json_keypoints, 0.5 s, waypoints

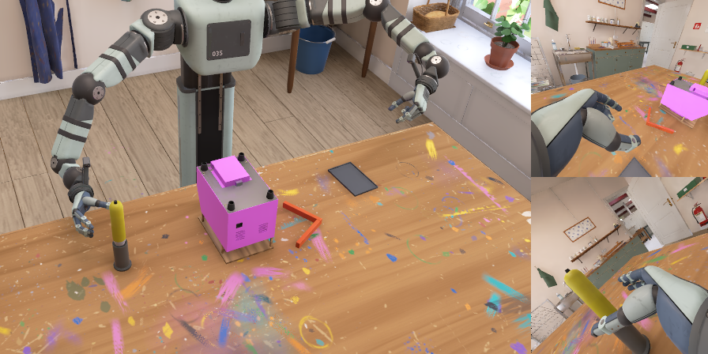R 584 -493 147, 76 65 1, 65 -76 2, 81, tips 13 -8 104, 17 85 106, 3 87 105, -11 87 103. L 551 376 289, -16 -77 -61, -98 20 0, 34, tips 12 -7 104, 12 -71 105, 6 -36 63, -8 -34 55. Base. Camera 1753 -579 1218, -71 32 -63, 37 93 7
{"right": {"points": [492.6, -570.4, 145.4, 551.7, -454.5, 146.3, 616.7, -531.3, 147.9], "thumb": [12.6, -8.4, 103.8], "index": [17.5, 84.9, 105.6], "middle": [3.1, 86.6, 105.4], "ring": [-10.7, 86.8, 102.6]}, "left": {"points": [570.1, 469.1, 363.0, 524.4, 381.8, 289.3, 577.4, 370.8, 289.4], "thumb": [12.4, -7.2, 104.1], "index": [12.4, -71.5, 105.3], "middle": [5.5, -36.3, 62.6], "ring": [-8.3, -34.0, 55.3]}, "base": [0.0, 0.0, 0.000]}

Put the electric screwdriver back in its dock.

{"done": true}
